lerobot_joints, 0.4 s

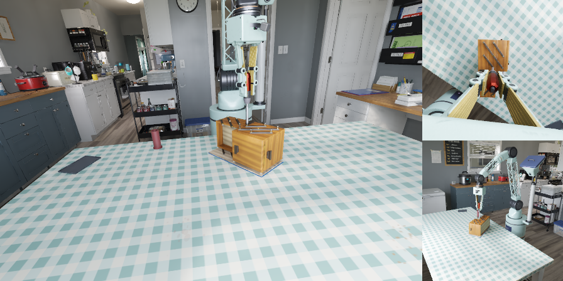R joints 5 9 122 1 48 145, 564 -40 301, 1 1 -100, 50 -87 -1, 27. Torso joints 11. Base. Camera 1327 -249 430, -92 7 -39, 10 99 -6
{"j1.pos": 4.7, "j2.pos": 9.1, "j3.pos": 122.0, "j4.pos": 0.6, "j5.pos": 48.4, "j6.pos": 144.5, "grip.pos": 15, "t1.pos": 11.4, "forward.pos": 0.0, "left.pos": 0.0, "turn_left.pos": 0.0}

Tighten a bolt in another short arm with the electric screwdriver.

{"j1.pos": 4.7, "j2.pos": 9.3, "j3.pos": 122.2, "j4.pos": 0.6, "j5.pos": 48.0, "j6.pos": 144.5, "grip.pos": 0, "t1.pos": 11.5, "forward.pos": 0.0, "left.pos": 0.0, "turn_left.pos": 0.0}
